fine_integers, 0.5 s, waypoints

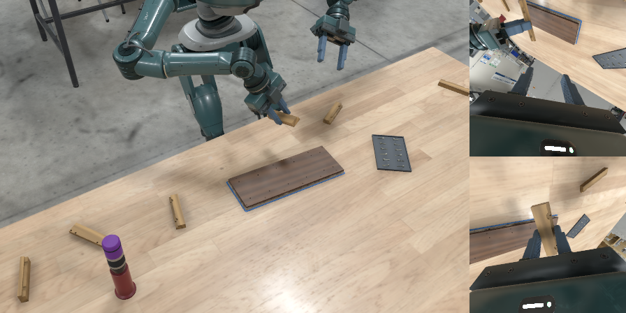R 500 -148 132, 25 46 -85, -24 88 41, 27. L 479 30 236, 62 -62 -49, 44 79 -43, 56. Base. Camera 1269 -806 949, -60 39 -70, 54 84 1
50017,-14804,13233,-2475,27467,6557,2722,47945,3045,23606,2859,21671,-7751,5594,0,0,0

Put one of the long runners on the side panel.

52726,-28298,9763,1964,31341,52,0,47945,3035,23586,2871,21686,-7756,5594,0,-1,0
